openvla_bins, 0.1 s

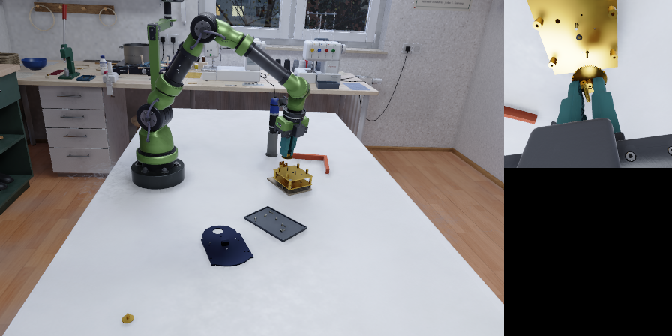R 112 -53 1263, -11 82 57, -85 22 -47, 13. Camera 571, 4 -91 -41

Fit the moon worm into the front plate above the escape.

128 134 129 128 130 127 28
